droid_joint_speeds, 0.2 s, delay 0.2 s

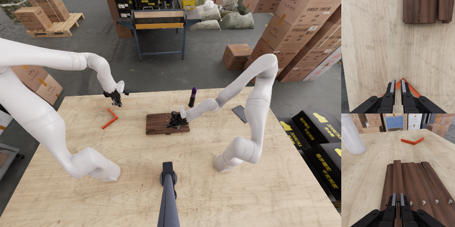R joints -27 70 -55 137 12 -13 76, 327 -26 60, -2 80 -60, 100 -2 -6, 6. L joints -34 37 -56 106 36 57 52, 470 304 151, 0 0 -100, -100 0 0, 11. Camera -89 -5 814, 56 -4 -83, -7 -100 0

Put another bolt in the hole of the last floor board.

[0.01, 0.03, 0.02, 0.00, 0.02, -0.02, 0.01, 1.00, 0.00, 0.00, 0.00, 0.00, 0.00, 0.00, 0.00, 0.87]
